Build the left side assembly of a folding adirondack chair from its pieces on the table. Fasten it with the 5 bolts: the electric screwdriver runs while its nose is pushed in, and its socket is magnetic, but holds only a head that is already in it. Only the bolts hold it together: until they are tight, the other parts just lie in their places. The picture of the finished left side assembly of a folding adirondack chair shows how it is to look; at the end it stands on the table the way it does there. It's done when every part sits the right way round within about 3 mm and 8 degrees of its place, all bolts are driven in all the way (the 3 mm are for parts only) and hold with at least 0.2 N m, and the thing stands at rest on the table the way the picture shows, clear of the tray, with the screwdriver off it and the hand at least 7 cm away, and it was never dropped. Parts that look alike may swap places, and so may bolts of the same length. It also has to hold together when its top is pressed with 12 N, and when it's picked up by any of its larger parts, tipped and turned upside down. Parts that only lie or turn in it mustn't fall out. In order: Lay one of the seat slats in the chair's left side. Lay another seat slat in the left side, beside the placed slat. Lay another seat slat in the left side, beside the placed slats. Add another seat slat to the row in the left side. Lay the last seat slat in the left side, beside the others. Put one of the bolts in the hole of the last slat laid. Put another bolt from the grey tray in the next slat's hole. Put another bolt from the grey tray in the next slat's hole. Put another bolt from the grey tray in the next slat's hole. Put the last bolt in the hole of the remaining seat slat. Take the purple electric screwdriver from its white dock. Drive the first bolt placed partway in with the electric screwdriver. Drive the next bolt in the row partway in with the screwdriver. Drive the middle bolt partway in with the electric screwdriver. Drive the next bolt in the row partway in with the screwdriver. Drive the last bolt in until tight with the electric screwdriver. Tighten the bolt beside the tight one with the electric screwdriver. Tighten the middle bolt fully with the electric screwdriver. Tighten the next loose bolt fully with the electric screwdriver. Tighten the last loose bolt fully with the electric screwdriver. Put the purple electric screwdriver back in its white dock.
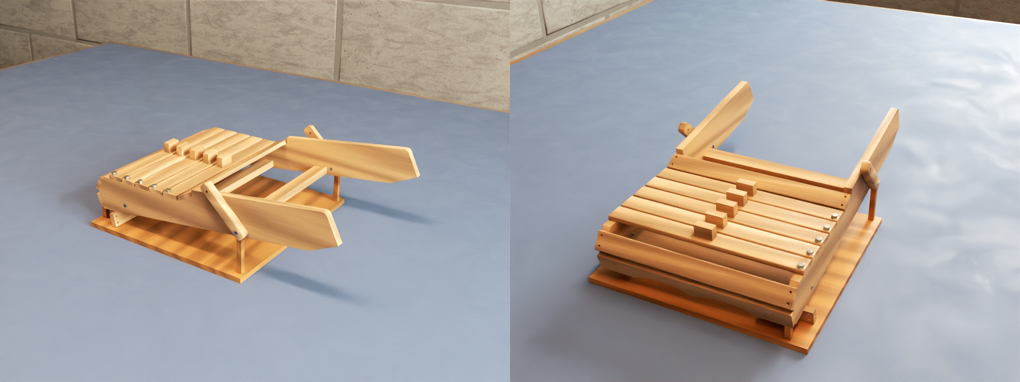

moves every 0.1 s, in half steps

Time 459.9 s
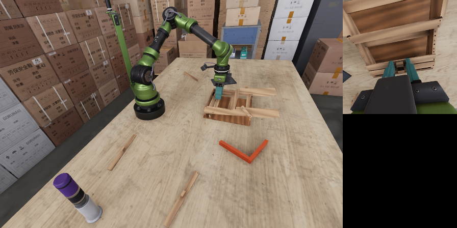C537 R551610426499600500460500408033e498523474

hold
R500492500
R503480500
R500466490500506500500
R490458470500518500500
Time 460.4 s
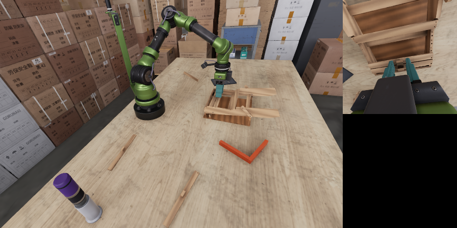C537 R551606425500600500458500409033e496521473

R474460447498532499517
R460468422498546499500e506494485
R453480412500556497500
R447492412498560499500
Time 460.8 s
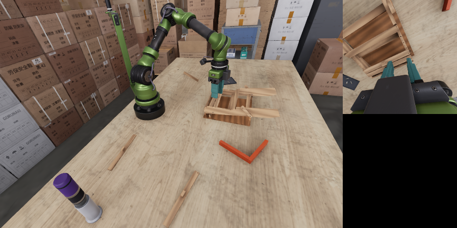C537 R543599410501600500432500427045e497519469

R447500417498560499500
R444506420497560498500e537518483
R440506422496560499500
R438502425496560499500
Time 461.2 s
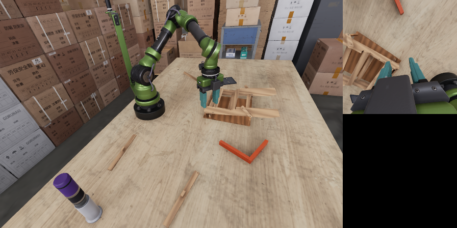C537 R530600392501600497406500465050e505521465

R439498431497560500500
R435496436497560500500
R432496441497560500500e537520465
R430496447496560502500
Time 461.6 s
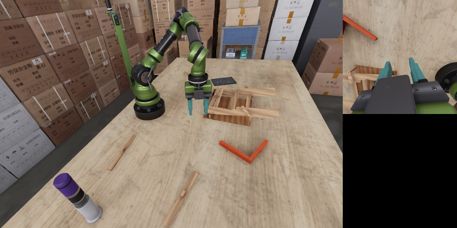C537 R516599378500600495401500510050e512524457

R428498453496560502500
R425500458496560502500
R419500461496560502500
R415500463496560502500e529518442
